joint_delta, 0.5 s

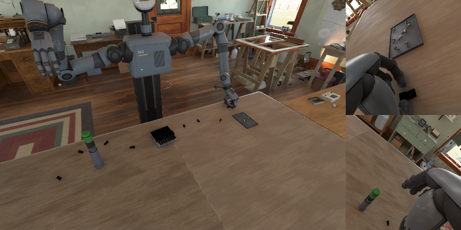R joints 3 75 55 120 88 -114 19, 375 -475 467, 0 0 -100, 100 0 0, 96, tips 17 -13 122, 29 106 123, 6 107 125, -18 107 121. L joints 0 112 -64 111 -33 -16 148, 372 497 2, -1 -1 -100, -95 -31 1, 11, tips 17 -27 107, 26 -65 109, 6 -44 75, -13 -40 67. Torso joints 622. Base. Camera 1181 -288 722, -74 30 -60, 38 92 -2

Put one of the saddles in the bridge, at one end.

R500500499500500500500500t500500500i500500500m500500500r500500500 L499489499493502497493501t500500500i500500500m500500500r500500500 B500500500
